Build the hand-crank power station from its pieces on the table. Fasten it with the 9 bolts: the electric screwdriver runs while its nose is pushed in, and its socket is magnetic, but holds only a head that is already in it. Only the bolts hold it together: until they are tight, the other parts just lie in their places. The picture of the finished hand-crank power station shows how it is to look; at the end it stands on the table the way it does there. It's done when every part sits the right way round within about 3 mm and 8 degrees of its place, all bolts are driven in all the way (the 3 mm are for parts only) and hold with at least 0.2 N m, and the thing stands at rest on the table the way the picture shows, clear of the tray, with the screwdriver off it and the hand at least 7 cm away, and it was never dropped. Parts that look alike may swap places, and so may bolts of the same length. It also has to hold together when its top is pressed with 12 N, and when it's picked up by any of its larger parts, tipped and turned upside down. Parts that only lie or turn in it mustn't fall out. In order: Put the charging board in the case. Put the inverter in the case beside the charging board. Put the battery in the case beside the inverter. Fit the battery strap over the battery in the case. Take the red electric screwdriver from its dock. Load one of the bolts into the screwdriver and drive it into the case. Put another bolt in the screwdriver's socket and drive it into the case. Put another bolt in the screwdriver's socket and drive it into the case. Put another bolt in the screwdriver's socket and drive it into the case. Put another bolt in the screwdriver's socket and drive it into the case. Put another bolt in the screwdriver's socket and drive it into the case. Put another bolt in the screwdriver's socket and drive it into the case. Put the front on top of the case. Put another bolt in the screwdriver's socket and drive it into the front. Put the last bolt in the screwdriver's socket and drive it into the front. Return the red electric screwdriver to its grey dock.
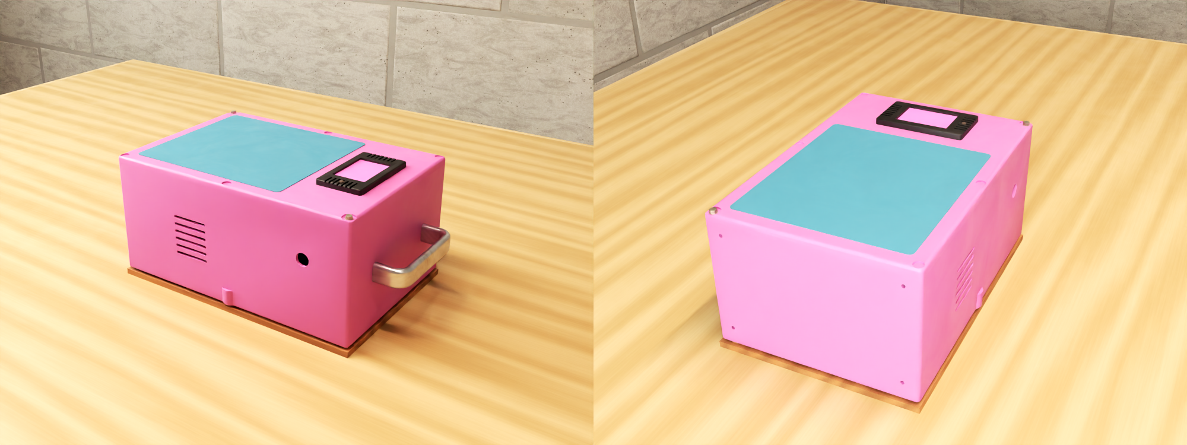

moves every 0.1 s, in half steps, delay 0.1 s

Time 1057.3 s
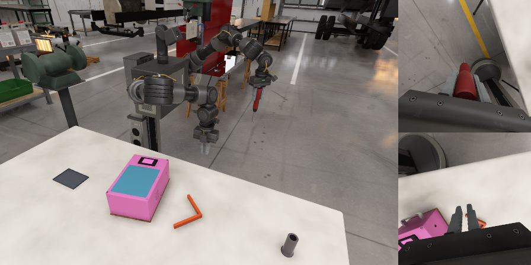C532 R516661466500600500593500464012e470571433 L589620539501600500408500462034e547545593

R484500489 L493496481
R491500495500502500500 L496498491500502500500
hold
hold
hold
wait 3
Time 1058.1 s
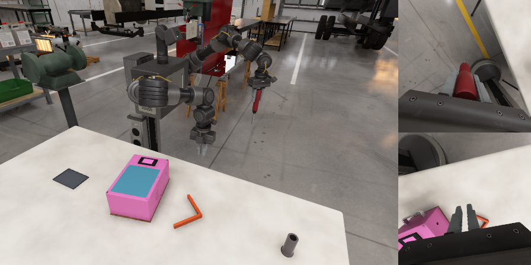C532 R513661464500600500592500461012e466572431 L588620535501600499407500464034e545546590

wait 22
B503500500
B511500499
R501500498 L501498498 B522500498
R503502497 L506502493 B532500497
R504504495 L507504491 B541500497
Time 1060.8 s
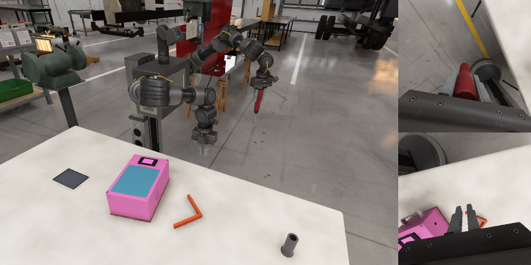C532 R516661462501600500592499461012e470572429 L591619534501600499407501464034e550546587

R501502496 B549500496
R499502498500502500500 L501500496500502500500 B555500495
R496500499 L499498498 B560500495
B564500495
L501498498 B567500494
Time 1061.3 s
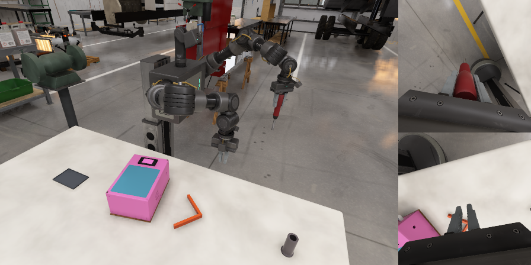C532 R543661448501600500591499459012e498572414 L619620517501600499406500467034e582547570

R501502498 L503500497 B567499494
B564499494
R498498501 L496496501 B561500496
R499496504 L494492507 B558500497
B551500496
